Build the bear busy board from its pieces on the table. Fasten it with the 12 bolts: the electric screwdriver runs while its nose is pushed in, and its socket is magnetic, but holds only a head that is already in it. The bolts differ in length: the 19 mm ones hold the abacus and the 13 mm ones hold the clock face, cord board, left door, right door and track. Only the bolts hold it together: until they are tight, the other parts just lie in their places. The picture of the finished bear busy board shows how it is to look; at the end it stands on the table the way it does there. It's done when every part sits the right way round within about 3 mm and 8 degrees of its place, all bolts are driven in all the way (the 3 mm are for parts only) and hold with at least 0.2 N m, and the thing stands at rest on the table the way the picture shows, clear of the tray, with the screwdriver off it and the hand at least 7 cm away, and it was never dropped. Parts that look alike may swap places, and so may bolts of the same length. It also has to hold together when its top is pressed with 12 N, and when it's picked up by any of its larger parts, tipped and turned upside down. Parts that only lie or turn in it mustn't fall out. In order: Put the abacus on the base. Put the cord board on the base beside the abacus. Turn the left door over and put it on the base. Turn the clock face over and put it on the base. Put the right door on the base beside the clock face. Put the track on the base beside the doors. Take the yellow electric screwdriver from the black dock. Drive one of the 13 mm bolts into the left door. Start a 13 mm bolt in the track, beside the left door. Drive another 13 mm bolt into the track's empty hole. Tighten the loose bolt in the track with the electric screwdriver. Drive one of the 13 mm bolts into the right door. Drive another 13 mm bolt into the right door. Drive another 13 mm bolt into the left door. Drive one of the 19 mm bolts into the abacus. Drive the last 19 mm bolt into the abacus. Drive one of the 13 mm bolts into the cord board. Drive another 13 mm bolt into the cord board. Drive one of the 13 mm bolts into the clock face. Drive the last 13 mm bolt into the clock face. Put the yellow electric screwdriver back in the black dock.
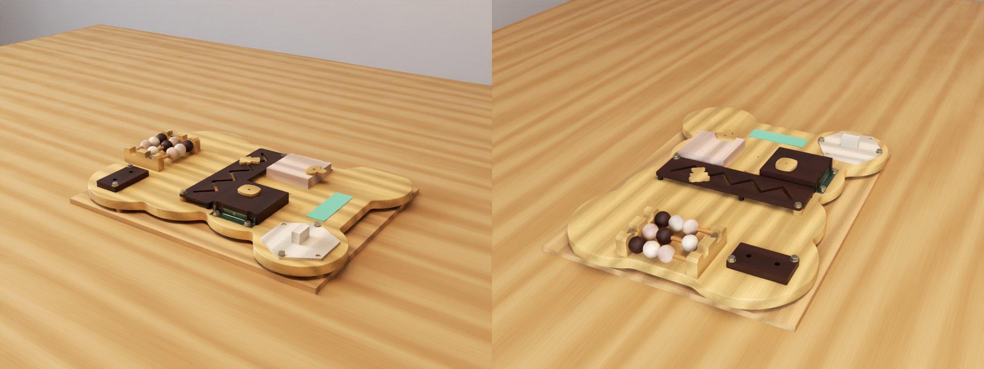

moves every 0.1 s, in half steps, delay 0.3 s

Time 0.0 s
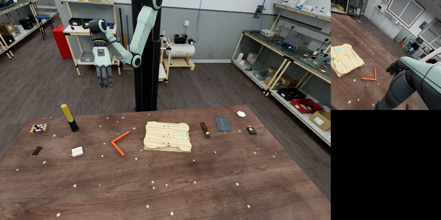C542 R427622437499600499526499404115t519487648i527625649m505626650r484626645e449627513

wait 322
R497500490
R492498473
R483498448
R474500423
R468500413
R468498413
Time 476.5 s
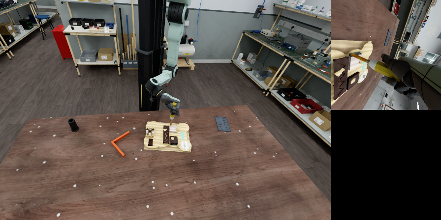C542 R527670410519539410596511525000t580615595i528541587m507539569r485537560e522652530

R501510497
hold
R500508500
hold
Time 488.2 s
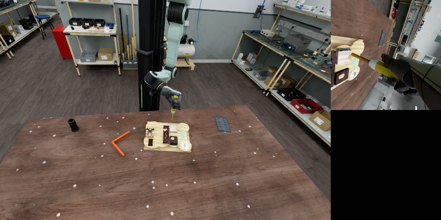C542 R528655411524539411595511530000t580615595i529541587m507539570r484537560e520652525

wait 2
R501498502 B507500503
R506498503 B520500508
R518500499500498500500 B533500514
R526504497501496502500 B542501519
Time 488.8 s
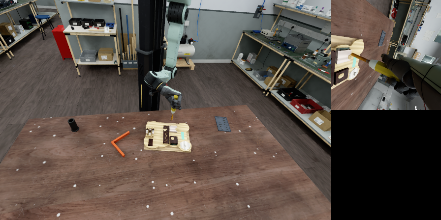C542 R529655411524539411595510531000t580615595i529541587m507539570r484537560e521652524

R523504501503496501500 B548501522
R514500504 B550501520
B548501519
B542501518
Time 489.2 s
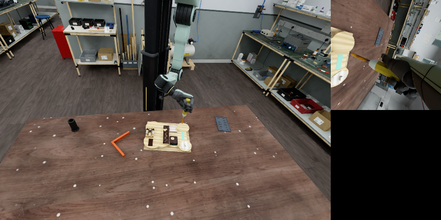C542 R555656403531539413592510538000t580615595i529541587m507539570r484537560e537652516

R494498501 B532501513
R487496501 B520500507
R478496498500502500500
R476496497500504500500
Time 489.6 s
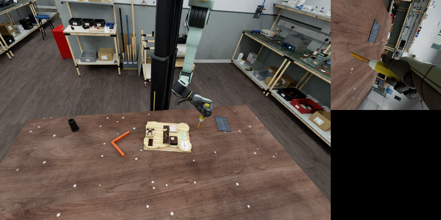C542 R579656396536539415590510543000t580615595i529541587m507539570r484537560e554652508

R484496500
R495498498
R501500497501502502500
hold
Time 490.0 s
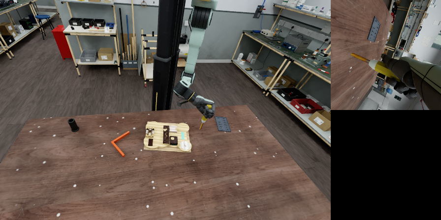C542 R576655395535539414591510541000t580615595i529541587m507539570r484537560e555652507

hold
R496498502502500499500
hold
hold
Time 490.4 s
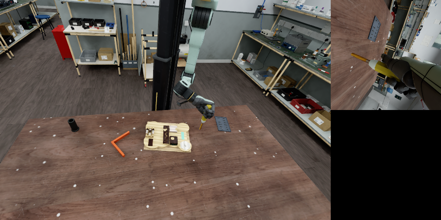C542 R577655394534539414591511540000t580615595i529541587m507539570r484537560e555652507

hold
hold
hold
hold
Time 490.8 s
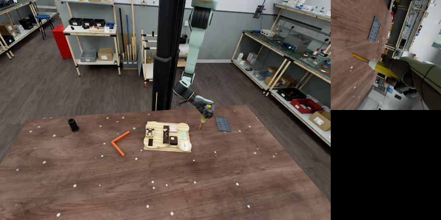C542 R576656394534539414591510541000t580615595i529541587m507539570r484537560e555652507

hold
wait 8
R504500503501500502500
R516506507504498507500
R531514515507494512500
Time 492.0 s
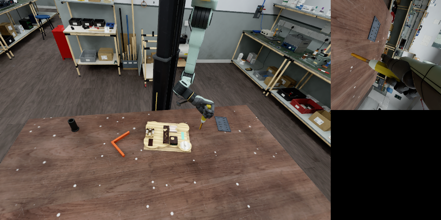C542 R576655394534539414591510541000t580615595i529541587m507539570r484537560e555652507

R551522522510490518500
R566528528513488523500
R575534532514486526500
R579536536515486528500
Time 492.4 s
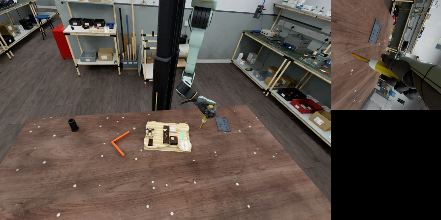C542 R583659397534545417588516545000t580615595i529541587m507539570r484537560e556652508

R579536536516486530500
R580534534516484530500
R580536534515484528500
R579538536515486528500
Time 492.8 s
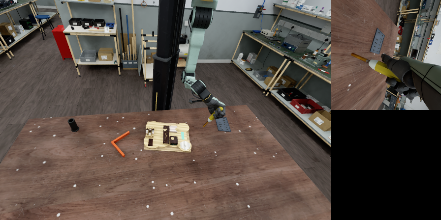C542 R600668405530560426578530555000t580615595i529541587m507539570r484537560e556652508

R580534538515486528500
R580534538515484528500
R581536535517484527500
R582538533517486527500
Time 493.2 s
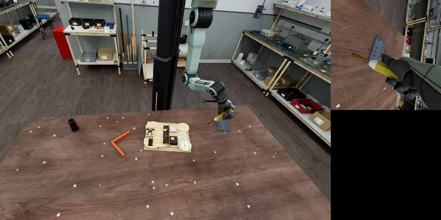C542 R618677413522573436564539566000t580615595i529541587m507539570r484537560e560652502

R582536533515486528500
R582534533515484528500
R581534535517486527500
R578534535517486527500
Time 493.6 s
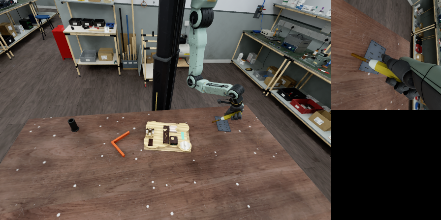C542 R636687421511583446546544577000t580615595i529541587m507539570r484537560e571649492

R573532533514486526500
R568530529513488523500
R559530525511490519500
R547532520510492515500
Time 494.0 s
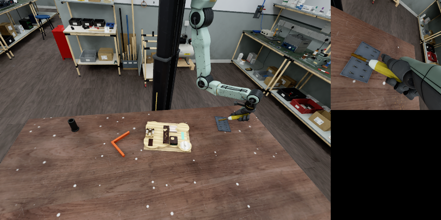C542 R653695429497590456528543586000t580615595i529541587m507539570r484537560e588643483

R527532512
R507530505503498501500
R498518501
hold
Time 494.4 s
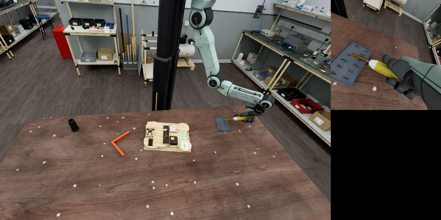C542 R663703433489591461518541590000t580615595i529541587m507539570r484537560e600636478

hold
hold
hold
hold
